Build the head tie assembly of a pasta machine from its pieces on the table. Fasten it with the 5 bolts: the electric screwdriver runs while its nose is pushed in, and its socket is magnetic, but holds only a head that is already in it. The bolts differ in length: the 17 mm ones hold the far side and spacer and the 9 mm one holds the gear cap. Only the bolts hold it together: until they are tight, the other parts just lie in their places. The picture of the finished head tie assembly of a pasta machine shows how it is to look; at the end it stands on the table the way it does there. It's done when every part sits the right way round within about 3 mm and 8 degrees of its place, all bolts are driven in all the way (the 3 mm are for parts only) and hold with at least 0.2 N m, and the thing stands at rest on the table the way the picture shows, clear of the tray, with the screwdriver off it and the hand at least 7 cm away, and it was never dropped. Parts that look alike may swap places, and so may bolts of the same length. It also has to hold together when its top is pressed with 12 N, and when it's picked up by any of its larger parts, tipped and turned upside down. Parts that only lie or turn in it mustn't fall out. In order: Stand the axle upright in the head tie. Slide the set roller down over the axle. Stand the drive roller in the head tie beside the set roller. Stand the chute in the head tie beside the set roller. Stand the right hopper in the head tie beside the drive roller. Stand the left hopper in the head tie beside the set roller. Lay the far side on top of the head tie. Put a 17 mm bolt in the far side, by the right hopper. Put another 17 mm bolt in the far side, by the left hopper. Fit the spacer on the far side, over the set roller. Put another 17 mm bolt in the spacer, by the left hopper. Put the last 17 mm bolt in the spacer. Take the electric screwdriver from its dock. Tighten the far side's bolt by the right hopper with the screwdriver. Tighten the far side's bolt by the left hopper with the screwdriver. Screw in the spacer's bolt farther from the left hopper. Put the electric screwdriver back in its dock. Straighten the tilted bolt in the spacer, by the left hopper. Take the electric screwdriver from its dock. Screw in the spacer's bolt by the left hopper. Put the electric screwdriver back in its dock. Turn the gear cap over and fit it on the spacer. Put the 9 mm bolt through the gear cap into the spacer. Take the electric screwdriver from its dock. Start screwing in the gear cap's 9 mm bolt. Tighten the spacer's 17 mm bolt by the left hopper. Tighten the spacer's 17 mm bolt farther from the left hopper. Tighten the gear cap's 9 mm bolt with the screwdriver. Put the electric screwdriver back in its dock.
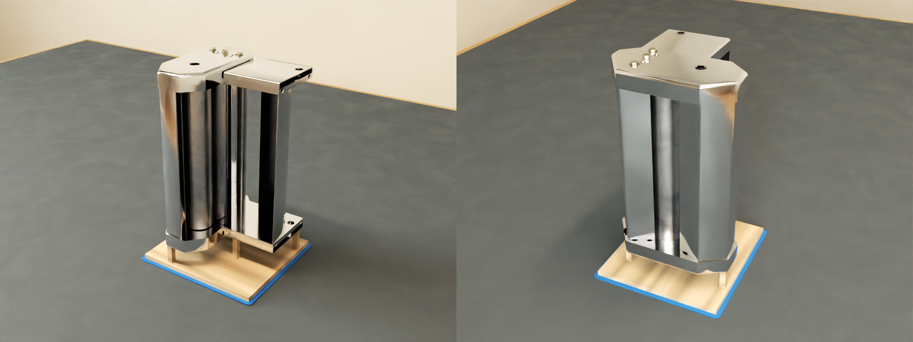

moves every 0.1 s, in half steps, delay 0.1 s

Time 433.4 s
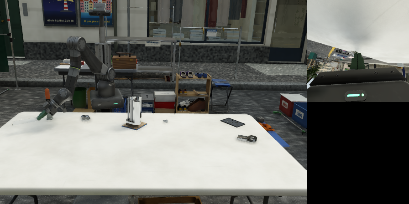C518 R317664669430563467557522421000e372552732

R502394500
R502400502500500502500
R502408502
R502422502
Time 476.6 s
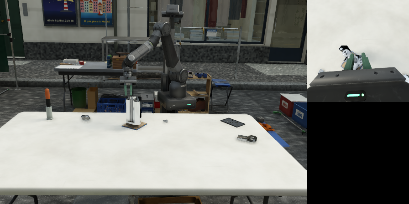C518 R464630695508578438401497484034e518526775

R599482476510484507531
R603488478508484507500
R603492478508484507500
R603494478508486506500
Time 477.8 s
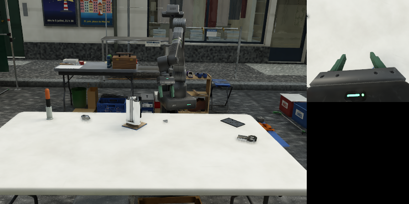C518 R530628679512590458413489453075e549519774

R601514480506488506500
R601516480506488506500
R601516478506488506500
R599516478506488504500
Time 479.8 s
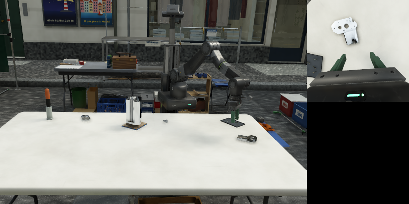C518 R635658655504599489448492415075e602555740

R565546486506486504500
R549546489506488504500
R530540494504490504500
R514536499504494502500
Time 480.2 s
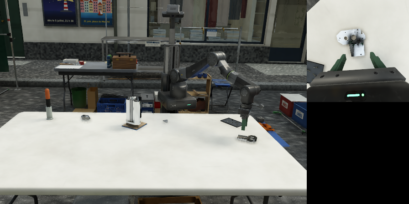C518 R649670652500600495458496410075e614575733

R504520500502496500500
hold
R498498500
hold
hold
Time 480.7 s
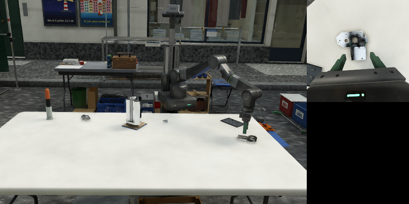C518 R650673652500600496459496409075e615578732

hold
hold
hold
hold
hold
hold
hold
R498498502
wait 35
R498498502500504500500
R498498502500510500500
R498496500500516500500
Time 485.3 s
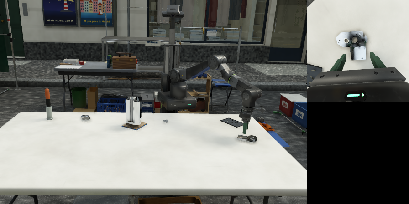C518 R650673652500600496457496410075e615578732

R498496500500522498500
R498498500500526498500
R496496502500532498500
R498496502500536498500
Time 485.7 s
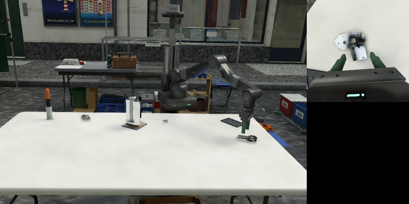C518 R650673652500600496439497421075e615578732

R498496500500536498500
R498498500500536498500
R496498502500538498500
R496496502500538498500
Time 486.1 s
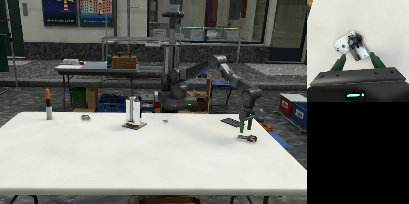C518 R650672652500600496422498438075e614578732

R498496502500538498500
R498496500500538498500
R498496500500538498500
R498498502500536498500
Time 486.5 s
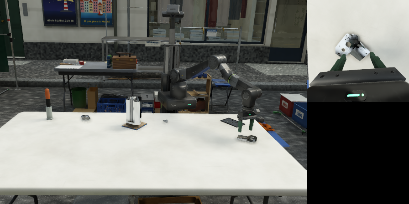C518 R650672652500600496407499463075e614577732

R498498502500536498500
R498496502500538498500
R498496500500538498500
R498496500500536498500
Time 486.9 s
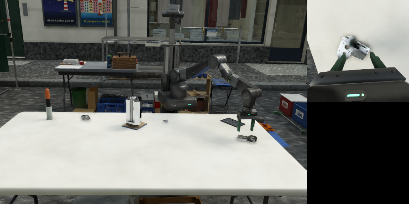C518 R650672652500600496400500491075e614577732

R498498502500536498500
R498496502500538498500
R498496500500538498500
R498498500500538498500
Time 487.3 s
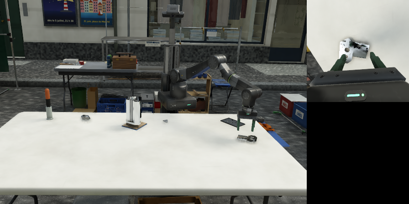C518 R650671652500600496402501519075e614577732

R496498502500538498500
R498496502500536498500
R498496502500536498500
R498498502500538498500
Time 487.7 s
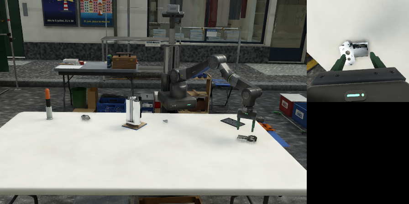C518 R650671652500600496413502549075e614577732

R498498500500538498500
R498496500500536498500
R498498502500536498500
R498496502500538498500
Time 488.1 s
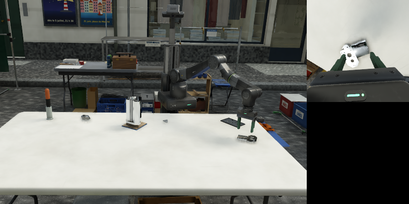C518 R650671652500600496430503571075e614577732

R498496500500538498500
R496496500500538498500
R496498502500538498500
R498498502500536498500
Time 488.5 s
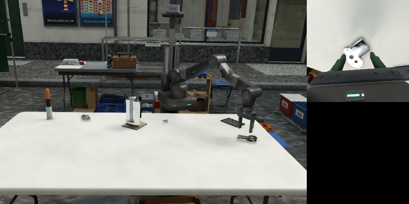C518 R649671652500600496451503587075e614577732

R498498502500536498500
R498498500500538498500
R498498500500538498500
R498498500500536498500
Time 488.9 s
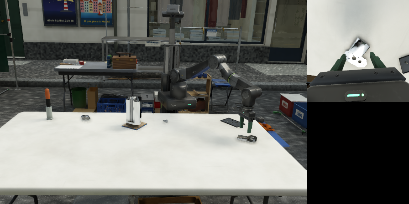C518 R649671652500600496477504597075e614577732

R498498502500536498500
R498496502500538498500
R498496502500538498500
R498498500500536498500
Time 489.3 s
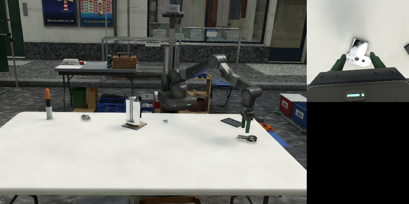C518 R649671652501600496509504600075e614577732

R496498500500536498500
R496498502500534498500
R498498502498530498500
R500502502498524498500
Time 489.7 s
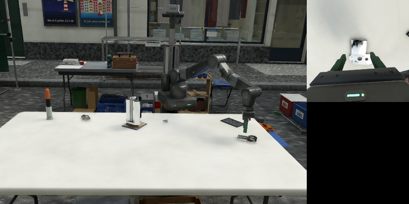C518 R649671652501600496531503595075e614576732

R498508502500516500500
R498512502502508500500
hold
R498500500
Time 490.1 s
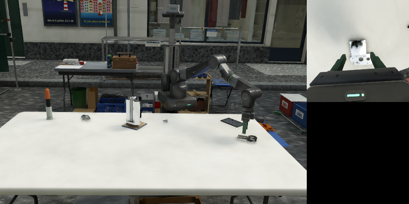C518 R649673652501600496541503591075e614578732

hold
hold
hold
hold
hold
R498498502
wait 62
R498500502
R498514500
R500528500498502500500
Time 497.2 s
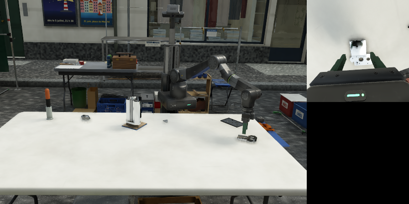C518 R649673652501600496541503591075e614578732

R500540500
R500544502
R498540502
R498526500
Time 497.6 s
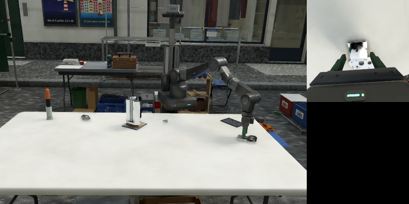C518 R650681651500600496542504591075e615582731

R498512500
hold
R498498502
R498498502500500500460
R498498502500500500460
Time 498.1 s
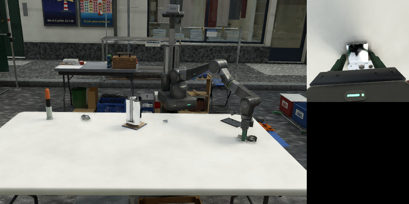C518 R650685651500600495542504591075e616584730

R498498502500500500460
hold
R498498500500500500460
R498498500500500500490
R498498500500500500490
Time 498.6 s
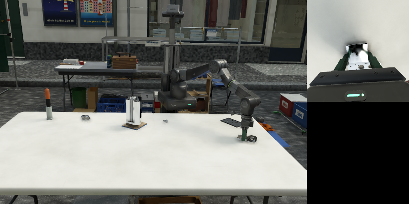C518 R650685652500600496542504591062e616584730

R498498500500500500490
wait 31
R498492500
R498478500
R500460502
R500444502
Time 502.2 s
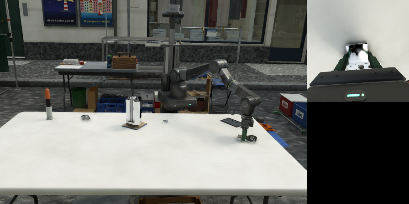C518 R649683651500600496542504591062e616583730

R498448502
R496470502500500498500
hold
R498496500
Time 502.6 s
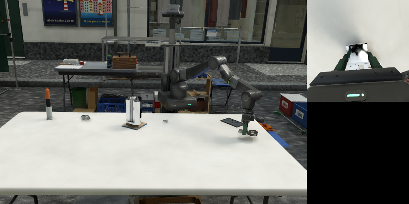C518 R649675652500600496542504591062e615579732

hold
hold
hold
B500499500
B498491500
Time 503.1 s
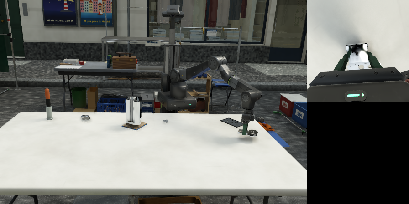C518 R649675651500600496542504591062e615579732

B495479500
B492466500
B490455500
B488447500
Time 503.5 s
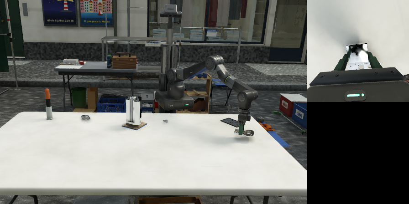C518 R641675651500600496542504591062e606579731

B486442500
B485439499
B486440499
B487444500
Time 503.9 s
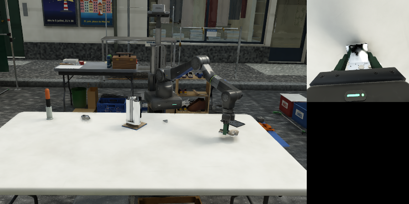C518 R616675650500600496542504591062e581579730

B489450500
B491459500
B493471500
B496484500
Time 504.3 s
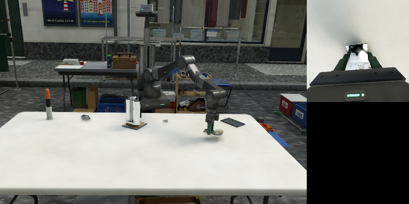C518 R593675649500600496542504591062e558579729

hold
hold
hold
hold
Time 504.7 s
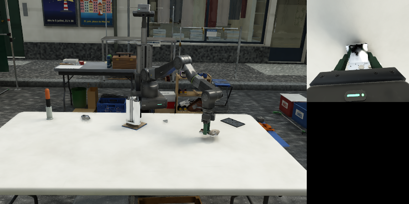C518 R589675649500600496542504591062e554579729

hold
hold
hold
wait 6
R496494502500496500500
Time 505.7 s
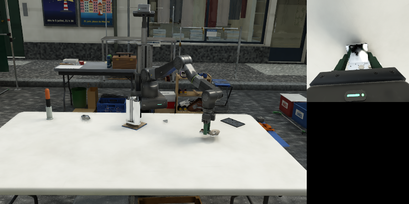C518 R589675649500600496542504591062e554579729

R494494502500490500500
R492492504500482500500
R490490507500476500500
R486488507500472500500
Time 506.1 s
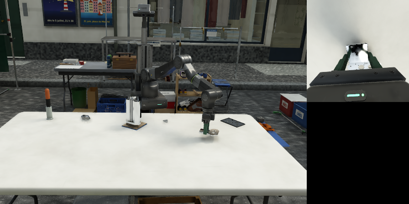C518 R588675650500600496532504595062e554578730

R482488507500470500500
R481486509500466500500
R481482511500464500500
R479480511500464502500
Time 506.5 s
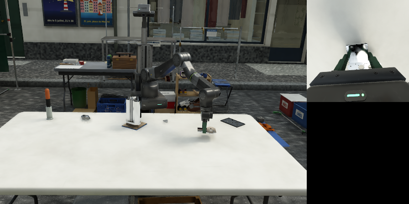C518 R584673651500600496508504600062e552574730

R477482511500464502500
R477482509500464500500
R475482512500464500500
R475480512502464502500
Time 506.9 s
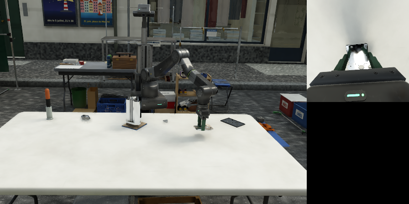C518 R580669653500600496481504598062e549569732

R475480512502464502500
R475482512500464500500
R475480514500462500500
R473480514502462502500
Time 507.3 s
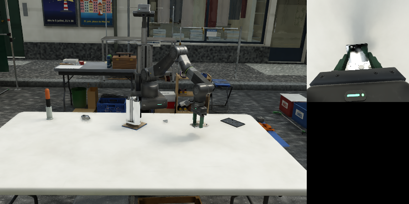C518 R575666656500600496454503589062e546563734

R473480512502464502500
R473480512500464500500
R473478514500464500500
R473480516502464502500
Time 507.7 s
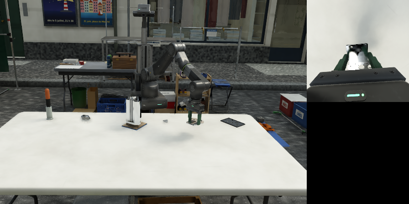C518 R568662658500600497429502570062e542556736

R473480514502464502500
R473480514500464500500
R473478514500464500500
R473478514502464502500
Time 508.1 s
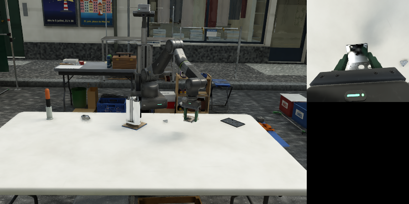C518 R563659661500600497414502551062e539553738

R471480514502464502500
R471480514502464500500
R471480516502464500500
R473480516500464502500
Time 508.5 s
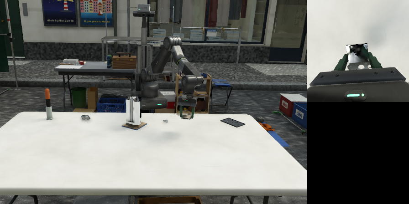C518 R557655664500600498402501522062e534547741

R473482514500464502500
R471480514502464502500
R471480514502464502500
R471478514500464500500
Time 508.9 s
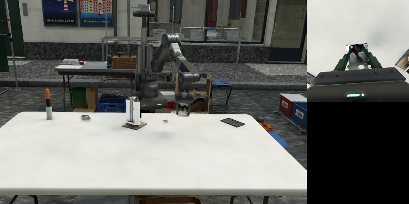C518 R551652666500600498400500497062e532544743

R471480516500464500500
R471480516502464502500
R471480514502464502500
R471480514502464502500
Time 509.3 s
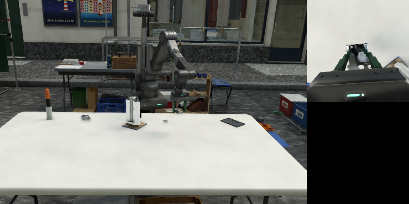C518 R545648669500600498405499470062e528540746

R471480514500464502500
R471480514500462502500
R471480516502462502500
R471480516502464502500
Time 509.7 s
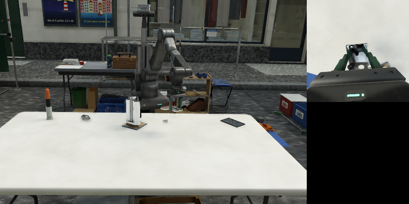C518 R539645672500600498417499444062e524536749

R473482516500464500500
R473480516500464500500
R471482516502464502500
R471482516502464502500
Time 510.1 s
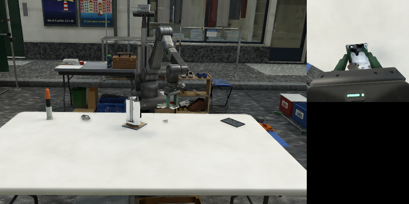C518 R533641675500600499436499424062e521532752

R471484516500464502500
R471482516500464502500
R471482514500464502500
R471482514500464502500
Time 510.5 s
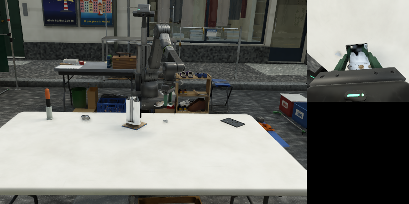C518 R527638678500600499459499409062e517530755

R471482514500464502500
R471484514502464502500
R471486516502464502500
R471484516500464502500
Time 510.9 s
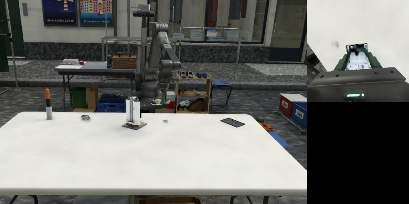C518 R521635680499600500486500401062e514527758

R471484516500464500500
R471486516500462500500
R471486516500462502500
R473486516500464502500
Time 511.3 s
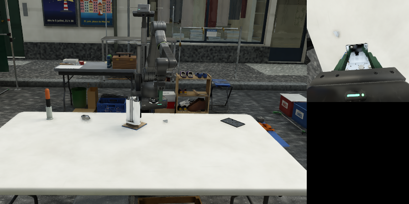C518 R514633684499600500518500402062e510524762

R473486514500464502500
R471486514500464502500
R471488516500464500500
R473488516500464500500
